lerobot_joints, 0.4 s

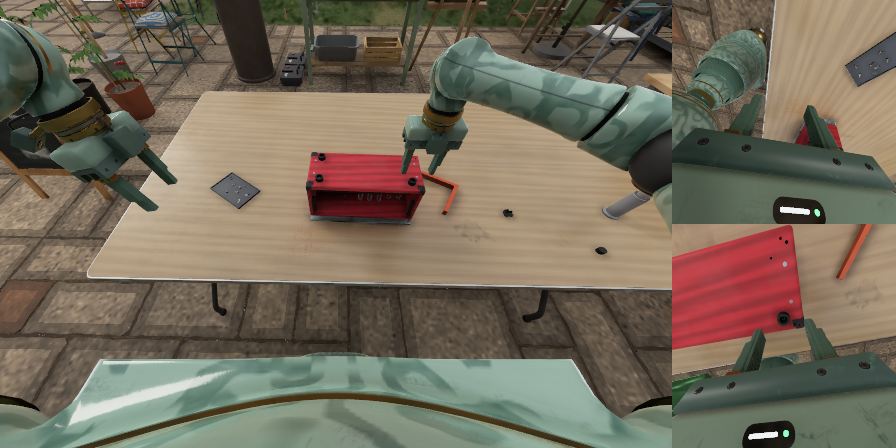R joints 92 36 -86 86 120 -109 86, 546 -198 209, 0 1 -100, -2 -100 -1, 56. L joints 72 68 -53 110 144 -127 -6, 417 328 273, -9 -22 -97, 100 -6 -8, 60. Torso joints 325. Base. Head 0 57. Camera 141 0 587, 54 0 -84, 0 -100 0
{"right_j1.pos": 91.7, "right_j2.pos": 35.7, "right_j3.pos": -86.1, "right_j4.pos": 85.5, "right_j5.pos": 120.5, "right_j6.pos": -109.1, "right_j7.pos": 86.1, "right_grip.pos": 51, "left_j1.pos": 72.2, "left_j2.pos": 68.1, "left_j3.pos": -53.2, "left_j4.pos": 110.0, "left_j5.pos": 143.9, "left_j6.pos": -126.6, "left_j7.pos": -6.4, "left_grip.pos": 54, "t1.pos": 324.9, "forward.pos": 0.0, "left.pos": 0.0, "turn_left.pos": 0.0, "pan.pos": 0.0, "tilt.pos": 57.1}

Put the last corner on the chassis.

{"right_j1.pos": 91.6, "right_j2.pos": 36.2, "right_j3.pos": -86.1, "right_j4.pos": 85.6, "right_j5.pos": 120.9, "right_j6.pos": -109.2, "right_j7.pos": 85.9, "right_grip.pos": 48, "left_j1.pos": 72.2, "left_j2.pos": 68.1, "left_j3.pos": -53.2, "left_j4.pos": 110.1, "left_j5.pos": 143.9, "left_j6.pos": -126.6, "left_j7.pos": -6.3, "left_grip.pos": 54, "t1.pos": 324.8, "forward.pos": 0.0, "left.pos": 0.0, "turn_left.pos": 0.0, "pan.pos": 0.1, "tilt.pos": 57.1}
